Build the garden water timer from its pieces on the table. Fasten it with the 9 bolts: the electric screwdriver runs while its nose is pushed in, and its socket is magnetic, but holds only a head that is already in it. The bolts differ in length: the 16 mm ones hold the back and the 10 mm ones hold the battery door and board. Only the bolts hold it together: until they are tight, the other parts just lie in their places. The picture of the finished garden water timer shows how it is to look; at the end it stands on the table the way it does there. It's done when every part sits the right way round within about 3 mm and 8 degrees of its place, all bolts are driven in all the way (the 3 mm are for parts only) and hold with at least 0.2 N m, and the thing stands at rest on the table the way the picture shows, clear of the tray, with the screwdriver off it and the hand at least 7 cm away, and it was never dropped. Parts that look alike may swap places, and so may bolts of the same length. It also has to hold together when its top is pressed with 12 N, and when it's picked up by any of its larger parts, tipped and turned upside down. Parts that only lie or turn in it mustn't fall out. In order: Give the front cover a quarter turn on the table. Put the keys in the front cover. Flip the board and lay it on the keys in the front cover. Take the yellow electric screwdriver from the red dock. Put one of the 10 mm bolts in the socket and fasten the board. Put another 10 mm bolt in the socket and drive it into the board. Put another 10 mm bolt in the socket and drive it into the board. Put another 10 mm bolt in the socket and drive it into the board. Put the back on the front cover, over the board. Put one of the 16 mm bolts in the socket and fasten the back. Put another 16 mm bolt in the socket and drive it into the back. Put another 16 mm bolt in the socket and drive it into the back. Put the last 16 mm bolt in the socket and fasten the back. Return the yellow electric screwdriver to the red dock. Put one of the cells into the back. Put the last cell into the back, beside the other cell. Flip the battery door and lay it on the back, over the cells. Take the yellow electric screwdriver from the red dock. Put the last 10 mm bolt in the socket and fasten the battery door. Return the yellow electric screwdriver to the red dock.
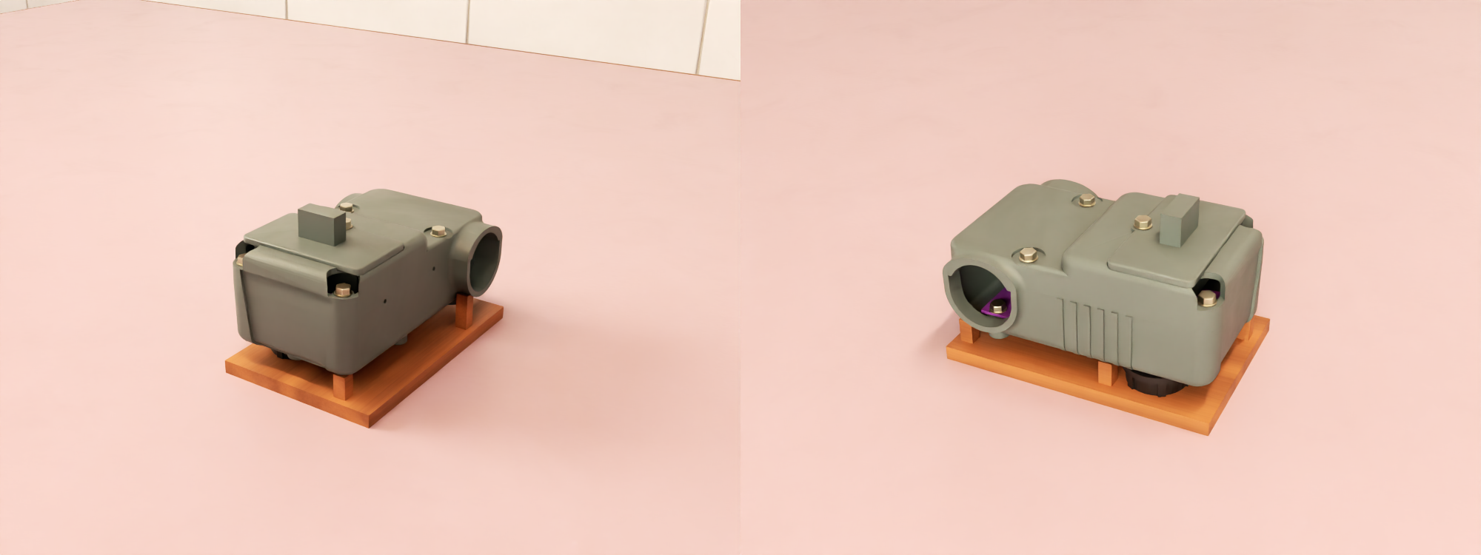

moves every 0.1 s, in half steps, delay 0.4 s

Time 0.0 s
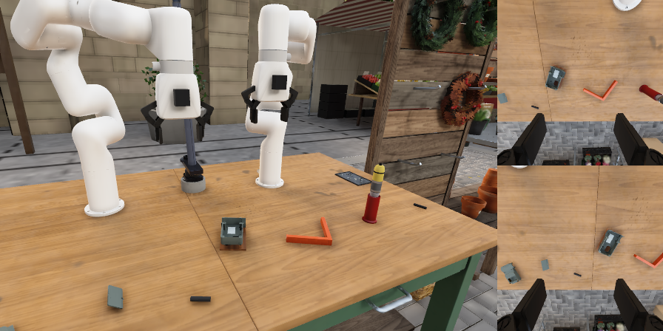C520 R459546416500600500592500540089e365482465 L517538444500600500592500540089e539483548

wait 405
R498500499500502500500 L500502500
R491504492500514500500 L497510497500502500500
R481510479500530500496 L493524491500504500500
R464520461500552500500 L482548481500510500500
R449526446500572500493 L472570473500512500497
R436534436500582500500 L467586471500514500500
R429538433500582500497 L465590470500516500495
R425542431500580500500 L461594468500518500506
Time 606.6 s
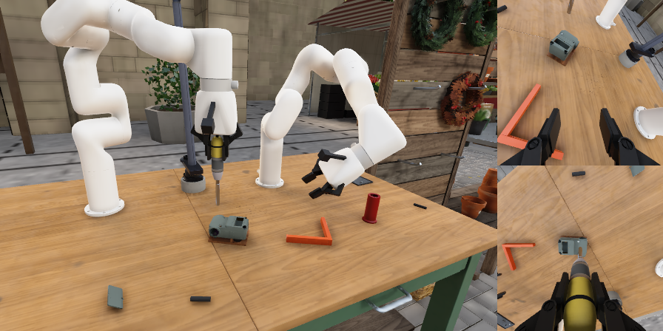C520 R482555419500600501401500510031e386481464 L553587445424564511476457587052e566492523

L574496577522470474496
L571502582520470474500
L568506590520468474496
L565506588517468475500
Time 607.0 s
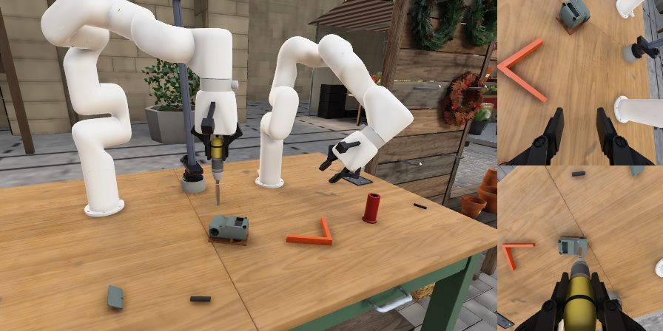C520 R482555419500600501401500510031e386481464 L572581462436577510448448568044e546483525

L568508592515468474496
L565512588515466476500
L558518588513466475496e474500489
L556524589510466476500
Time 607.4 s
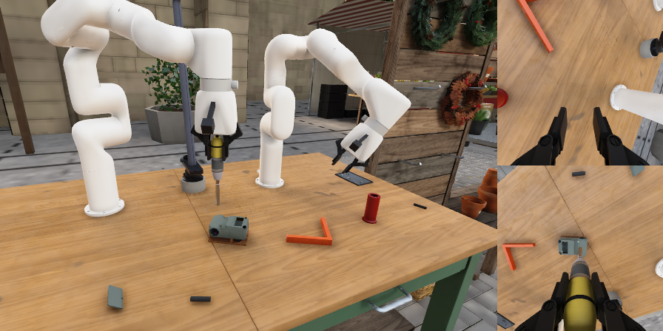C520 R482555419500600501401500510031e386481464 L586581477448585508427451548034e537482524

L555526586510468476496
L550534593509468478500
L548536592508468477497
L543540594505468478500
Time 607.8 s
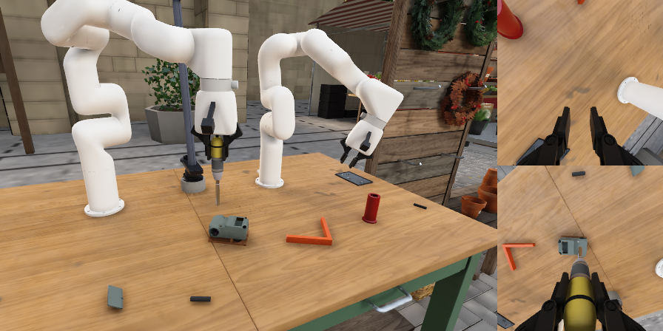C520 R482555419500600501401500510031e386481464 L599584497462592506410462522025e530481523

L540540595503468477497
L537546596503468477500
L535546593502470479500
L531548587502470481497
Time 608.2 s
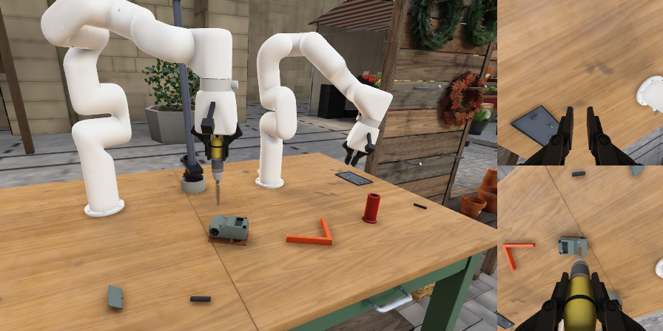C520 R482555419500600501401500510031e386481464 L610590517476597505403476497017e530481524

L530546582501472483496
L521538557499482487500
L515528541500486489500
L510514517501494494500
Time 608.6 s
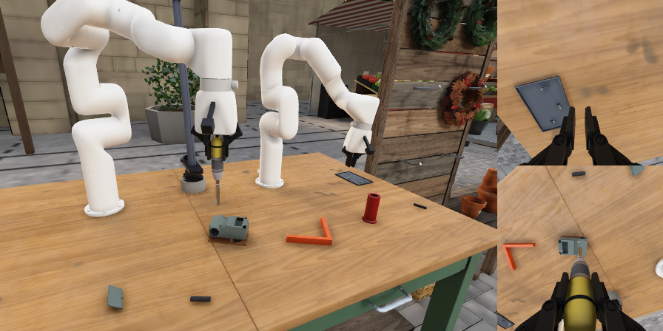C520 R482555419500600501401500510031e386481464 L618599537489599503404490474013e535481528

L502506505
hold
hold
hold
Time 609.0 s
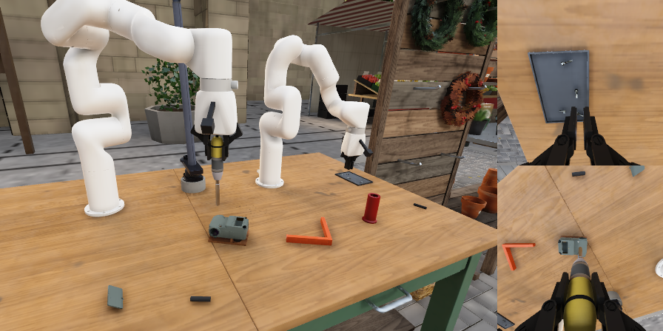C520 R482555419500600501401500510031e386481464 L623607551498600502409499459009e542482535

hold
hold
hold
hold
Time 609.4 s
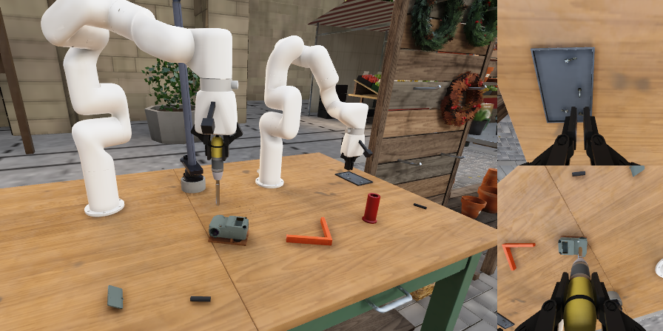C520 R482555419500600501401500510031e386481464 L623608551499600502409500458009e542482535

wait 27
L500508500501500498500
L497522501502498494500
L495534502503498493500
L497536501504500491500
L500530500503500493500
L499522497
L502512501
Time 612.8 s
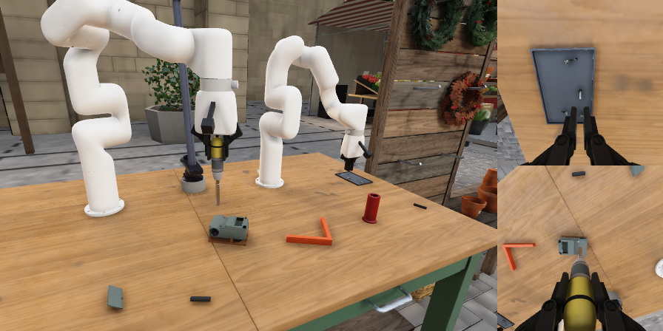C520 R482555419500600501401500510031e386481464 L623610551501600502409502458009e543482536

L500510500
L501506503
L500502500501500498500
hold
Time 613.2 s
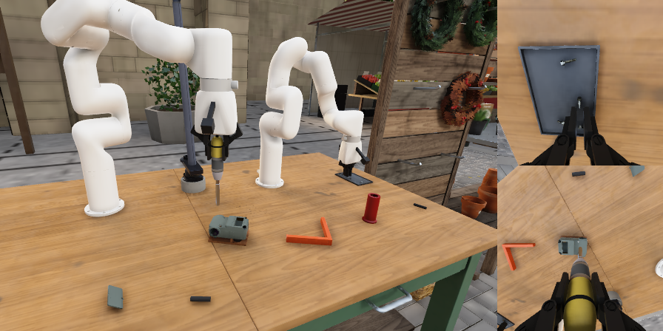C520 R482555419500600501401500510031e386481464 L622616552505600504410507458009e546483539

hold
hold
L500500500500500500503
L500500500500500500503
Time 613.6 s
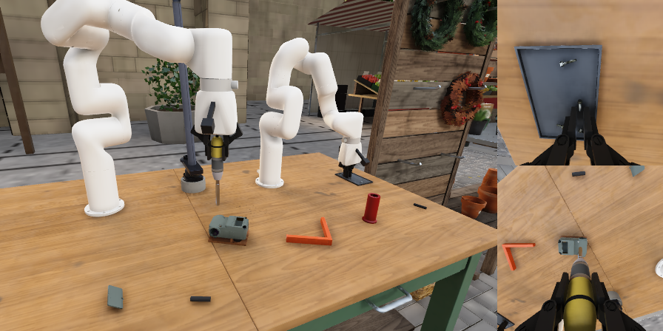C520 R482555419500600501401500510031e386481464 L623617552506600505410507458009e548484540

L500500500500500500503
L500500500500500500496
hold
hold
hold
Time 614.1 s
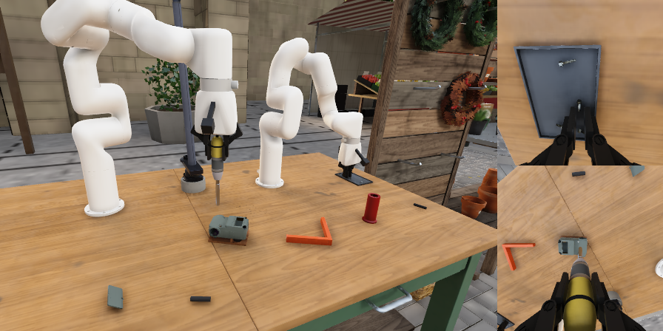C520 R482555419500600501401500510031e386481464 L622617552506600505410507458012e547484540

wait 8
L503502497
L505504493
L503504493
L502502494e502502510
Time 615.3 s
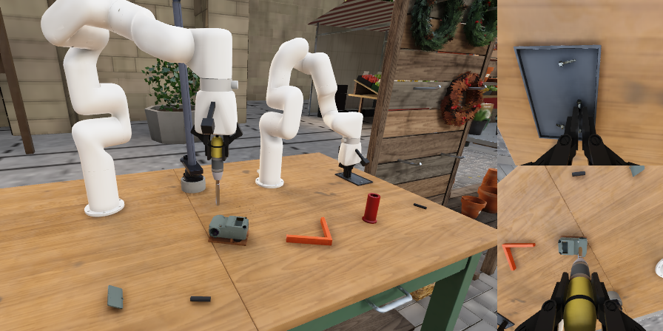C520 R482555419500600501401500510031e386481464 L622617552506600505410507458004e547484540

L503502497
L503502499
L501502498
hold
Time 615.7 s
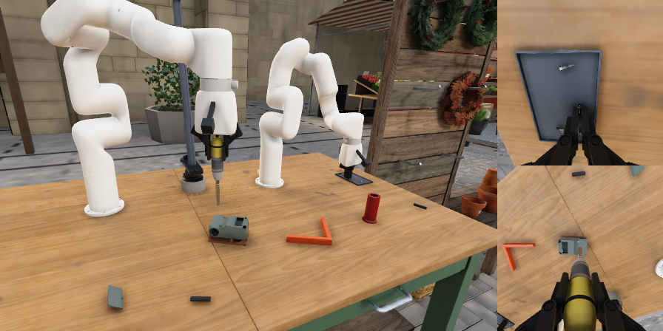C520 R482555419500600501401500510031e386481464 L623618550506600505410507458004e548484540

hold
hold
hold
hold
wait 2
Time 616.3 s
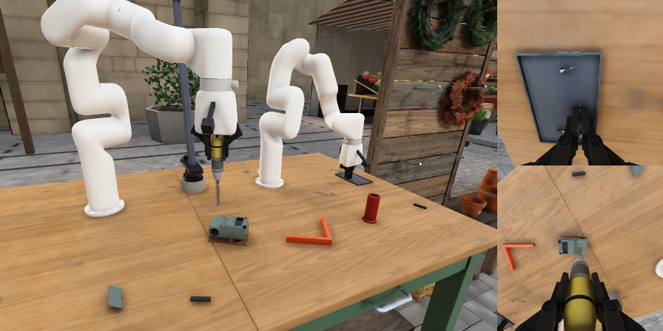C520 R482555419500600501401500510031e386481464 L623618550506600505410507458004e549484542

hold
L500502500500500500495
hold
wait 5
L500500500
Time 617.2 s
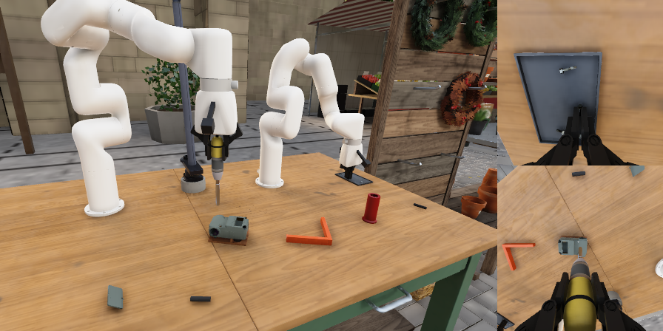C520 R482555419500600501401500510031e386481464 L623618550506600505410507458002e549484542

hold
hold
hold
hold
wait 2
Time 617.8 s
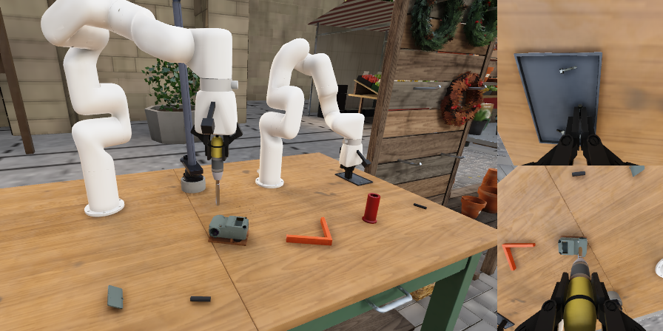C520 R482555419500600501401500510031e386481464 L623618550506600505410507458002e549484541

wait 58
R509498499 L500492500
R522498500 L500478500
R538500503 L495460491499512502500
R554502506500502500500 L484450480502530505500
R573500507498504499500 L474450465503552508500
R586500506498504499500 L463460449503572514500
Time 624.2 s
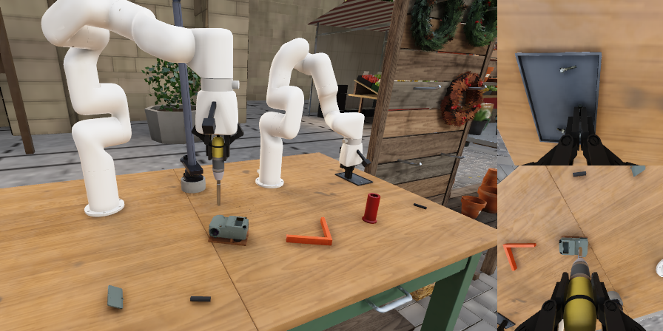C520 R483555419500600501401500510031e386481463 L623617550506600505410507458002e548484541

R586498506500504500500 L453466437501582518500
R574502505500504500500 L446470432500584522500
R559500505 L441470429498584525500
R540498504499502497500 L438474426496580529500
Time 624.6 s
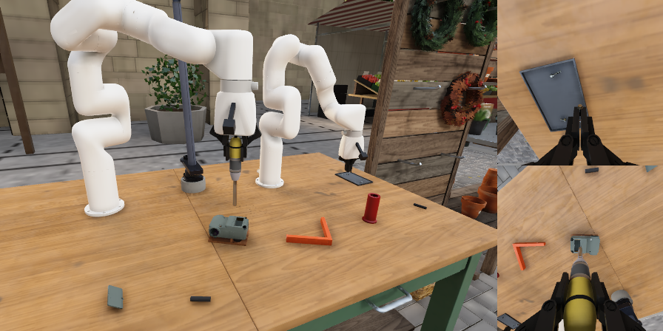C520 R496556420500600501401500512031e394483458 L619607545504600505401504485002e538481531

R522496500 L437472419493576532500e470504489
L436468416491570535500
L439468413488564538500
L442474417487556540500
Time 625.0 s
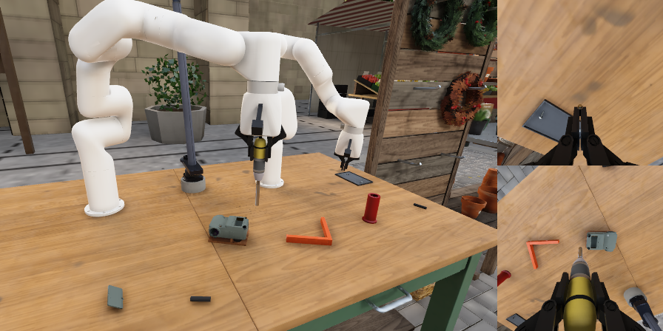C520 R511556422500600501401500514031e407489451 L608601530491599506411489545002e526482522

R500498500 L441478414487550542500
L440480411487542542500
L438482411487536542500
L436482414487532542500
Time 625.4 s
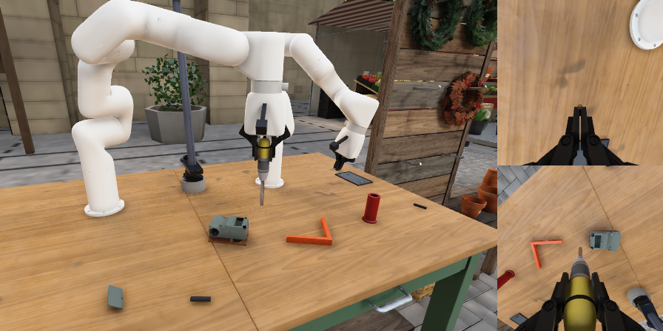C520 R512556422501600501401501515031e409490450 L593594510468594509454476585002e522482522

L437488417487526542500
L436494414487522542500
L436496416487516540500e596520504
L433496413488512538500
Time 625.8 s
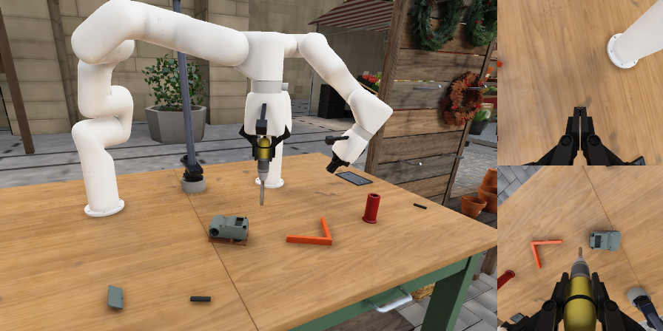C520 R512556422501600501401501515031e409490450 L582590493448585512483476596002e530481524

L436498414491508537500
L438500415491508535500
L438504415492506534500
L436508414494504530500
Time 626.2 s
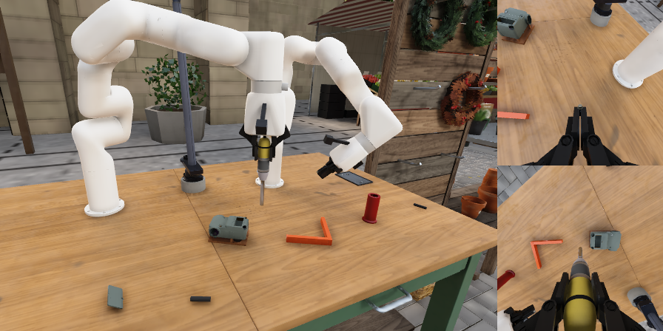C520 R512556422501600501401501515031e409490450 L568588475428567514505484599002e548484525

L436514414496502529500
L438516415495500526500
L440516416497498523500
L441514419498498519500
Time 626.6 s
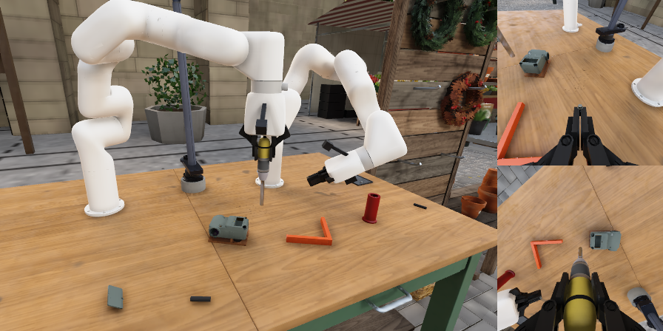C520 R512556422501600501401501515031e409490450 L555588456414548515513492599002e567492522

L441516419498500519500
L443522419497500516500
L445524431500498511500
L446522453499498506500
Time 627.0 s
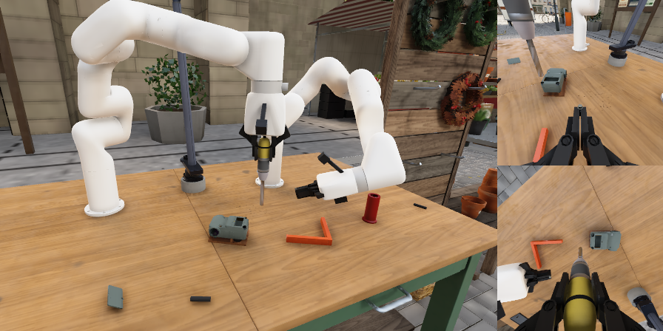C520 R512556422501600501401501515031e409490450 L542591438406532515515497599002e580505513

L450518474
L448516489499498502500
L453512498
L461512505
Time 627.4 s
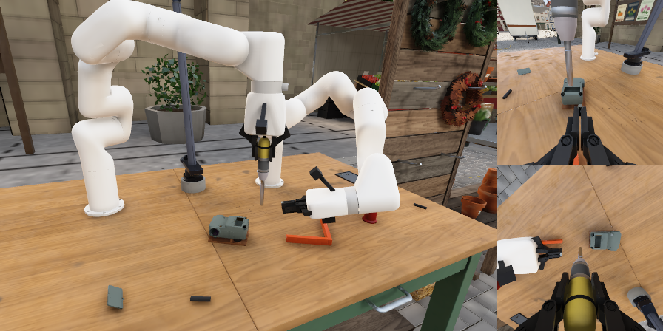C520 R512556422501600501401501515031e409490450 L529596423404522516516499599002e585519500

L475508502
L488502502
hold
hold
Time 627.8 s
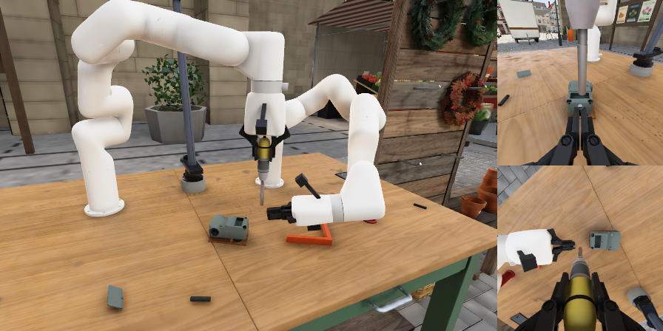C520 R512556422501600501401501515031e409490450 L519599421403520515515500599002e584522496

hold
hold
hold
hold
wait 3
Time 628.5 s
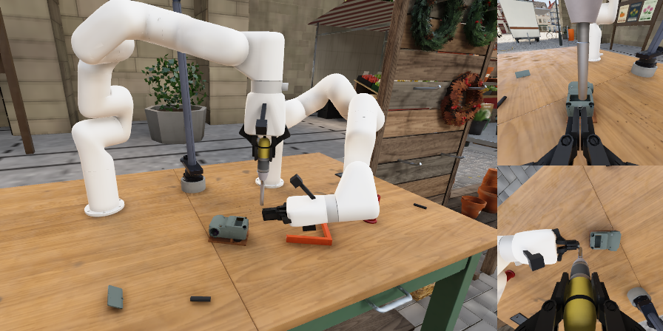C520 R512556422501600501401501515031e409490450 L517599421403521515515500599002e584521496

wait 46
R501502498
R504506495
R504512495
R503510497
R503506499
R501506498
R501504498500506500500
R499502497502520501500
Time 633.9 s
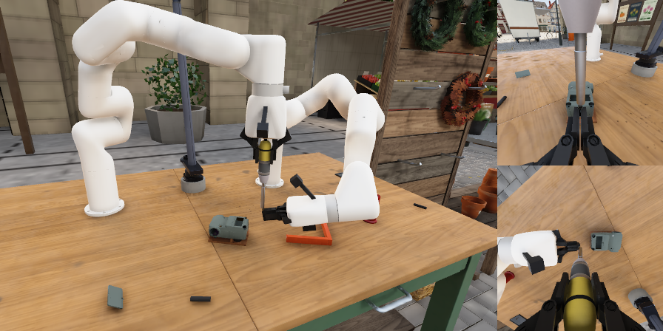C520 R513558421501600501401501515031e410490450 L517599421403521515515500599002e584521496

R501502498499530502500
R500500504499532502500
R499500508499532502500 L500498500
R495500502500532500500
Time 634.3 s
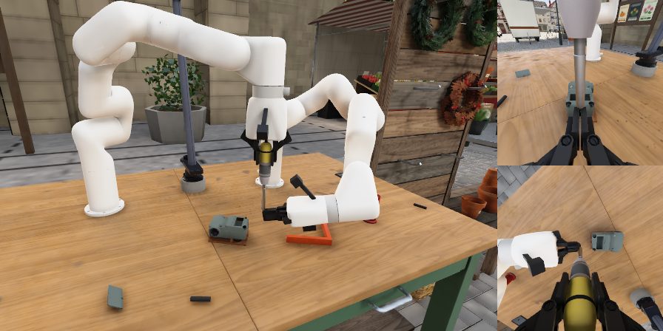C520 R513559421501600501402501519031e410491450 L517600421403521514515500599002e584521496

R496500498502532501500
R501502498502532501500
R502502501500532500500
R500500504500532500500
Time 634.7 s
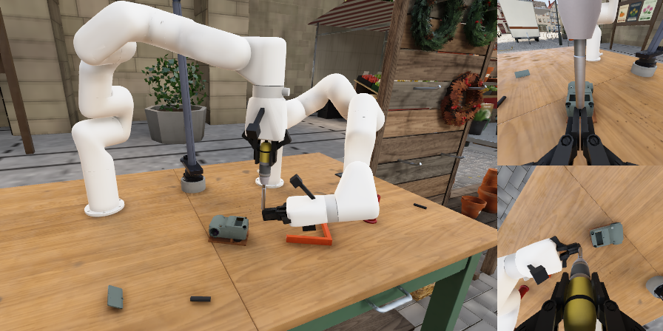C520 R513558421501600500409501542031e410490450 L517600421403521515515500599002e584521496

R497500503500534500500
R496500498502532501500
R496498498502518501500
R500500500502492501500
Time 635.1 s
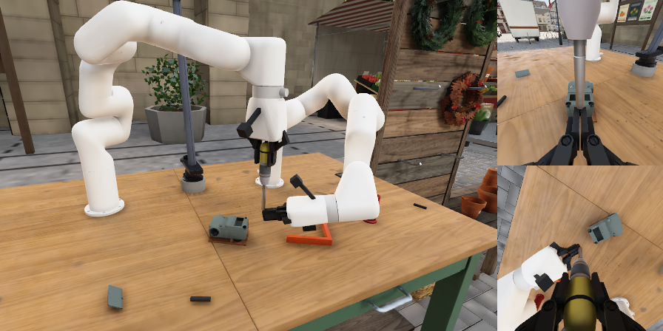C520 R513559421501600500421501562031e410490451 L517600421403521515515500599002e584521496

R501498503500470500500
R504498502499462502500
R502498501500460500500
R503498499502460501500
